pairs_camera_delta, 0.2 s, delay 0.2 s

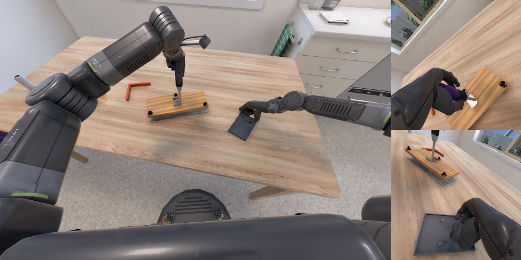R 239 -51 650, -28 63 72, -54 -73 43, 2, tips 17 35 106, 18 59 107, 6 43 74, -10 40 66, -22 39 60. L -66 -225 557, -6 59 80, -3 80 -59, 33, tips 15 -23 124, 24 -70 125, 6 -71 125, -10 -40 68, -22 -39 59. Base. Head -3 53. Camera 556, 0 -53 -85

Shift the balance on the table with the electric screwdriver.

R: position x=+0 y=+0 z=+0 grip=-1 thumb thumb_x=+0 thumb_y=+0 thumb_z=+0 index index_x=+0 index_y=+0 index_z=+0 middle middle_x=+0 middle_y=+0 middle_z=+0 ring ring_x=+0 ring_y=+0 ring_z=-1 little little_x=+0 little_y=+0 little_z=+0 | L: position x=+0 y=+2 z=+1 rotation rx=-0.2 ry=-0.1 rz=+0.0 grip=-25 thumb thumb_x=+2 thumb_y=-24 thumb_z=-7 index index_x=-1 index_y=+12 index_z=-3 middle middle_x=+0 middle_y=+11 middle_z=-4 ring ring_x=+0 ring_y=+0 ring_z=-4 little little_x=+1 little_y=+0 little_z=-3 | base forward=+0 left=+0 turn_left=+0.0
